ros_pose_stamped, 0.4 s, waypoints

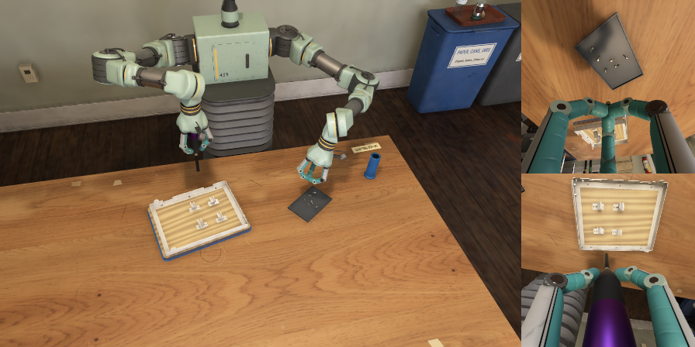R 486 -194 266, 0 -3 -100, -27 -96 3, 24, tips 0 -22 144, 17 9 144, -17 9 144. L 566 183 116, 9 -33 -94, 85 51 -10, 0, tips 0 8 131, 7 -4 131, -6 -3 131. Base. Camera 1464 -190 1165, -67 15 -73, 20 98 2
right_pose: {position: {x: 0.4861, y: -0.1945, z: 0.2660}, orientation: {x: 0.991, y: -0.136, z: 0.004, w: 0.016}}
right_gripper: {position: 0.0238}
right_thumb: {thumb_x: 0.0000, thumb_y: -0.0216, thumb_z: 0.1445}
right_index: {index_x: 0.0168, index_y: 0.0087, index_z: 0.1444}
right_middle: {middle_x: -0.0171, middle_y: 0.0086, middle_z: 0.1443}
left_pose: {position: {x: 0.5657, y: 0.1831, z: 0.1161}, orientation: {x: 0.478, y: 0.861, z: -0.126, w: 0.124}}
left_gripper: {position: 0.0000}
left_thumb: {thumb_x: 0.0000, thumb_y: 0.0083, thumb_z: 0.1314}
left_index: {index_x: 0.0072, index_y: -0.0040, index_z: 0.1314}
left_middle: {middle_x: -0.0061, middle_y: -0.0034, middle_z: 0.1310}
base: {forward: 0.0000, left: 0.0000, turn_left: 0.000}

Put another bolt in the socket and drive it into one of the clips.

right_pose: {position: {x: 0.4917, y: -0.1120, z: 0.2924}, orientation: {x: 0.986, y: -0.165, z: 0.002, w: 0.018}}
right_gripper: {position: 0.0090}
right_thumb: {thumb_x: 0.0020, thumb_y: 0.0033, thumb_z: 0.1304}
right_index: {index_x: -0.0151, index_y: -0.0123, index_z: 0.1164}
right_middle: {middle_x: 0.0051, middle_y: -0.0059, middle_z: 0.1283}
left_pose: {position: {x: 0.5516, y: 0.1454, z: 0.1254}, orientation: {x: 0.709, y: 0.637, z: -0.155, w: 0.259}}
left_thumb: {thumb_x: 0.0000, thumb_y: 0.0068, thumb_z: 0.1305}
left_index: {index_x: 0.0041, index_y: -0.0022, index_z: 0.1289}
left_middle: {middle_x: -0.0036, middle_y: -0.0018, middle_z: 0.1295}
base: {forward: 0.0000, left: -0.0001, turn_left: -0.001}
